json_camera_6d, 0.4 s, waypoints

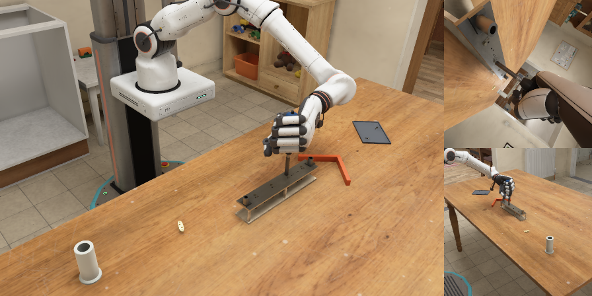R 92 -20 1044, -98 18 2, 11 68 -73, 0, tips 49 92 145, 29 59 90, 8 56 91, -14 51 84, -31 49 80. Base. Camera 717, 1 -84 -55
{"arm": {"position": [0.092, -0.020, 1.044], "rotation": [0.139, 0.713, 0.687, 0.110, 0.679, -0.726], "gripper": 0.000, "thumb": [0.049, 0.092, 0.145], "index": [0.029, 0.059, 0.090], "middle": [0.008, 0.056, 0.091], "ring": [-0.014, 0.051, 0.084], "little": [-0.031, 0.049, 0.080]}, "base": [0.000, 0.000, 0.000]}

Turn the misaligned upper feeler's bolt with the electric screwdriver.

{"arm": {"position": [0.092, -0.019, 1.045], "rotation": [0.147, 0.713, 0.686, 0.112, 0.677, -0.727], "gripper": 0.000, "thumb": [0.049, 0.093, 0.145], "index": [0.029, 0.060, 0.087], "middle": [0.007, 0.066, 0.086], "ring": [-0.015, 0.062, 0.080], "little": [-0.031, 0.055, 0.071]}, "base": [0.000, 0.000, 0.000]}
